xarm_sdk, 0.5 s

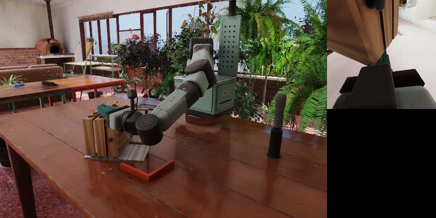R 609 -20 946, 9 -99 12, 100 8 -4, 6. Camera 1039 682 1165, -70 -66 -27, -68 73 -1
arm.set_servo_cartesian([608.6, -19.9, 945.7, -19.5, 82.5, -104.6])
arm.set_gripper_position(56)

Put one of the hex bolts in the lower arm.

arm.set_servo_cartesian([609.3, -20.3, 941.3, -19.8, 82.5, -104.9])
arm.set_gripper_position(4)
